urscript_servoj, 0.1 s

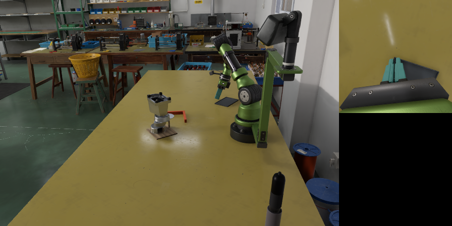R joints 47 43 -44 101 37 70 46, 147 -425 49, 31 1 -95, -7 -100 -4, 6. Camera 173 1244 648, 16 -91 -39, -99 -16 -4
servoj([0.8123, 0.7459, -0.7745, 1.7641, 0.6528, 1.2233, 0.8088])
rq_move(238)

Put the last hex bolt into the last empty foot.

servoj([0.8293, 0.6793, -0.7284, 1.7969, 0.5867, 1.3247, 0.7293])
rq_move(255)
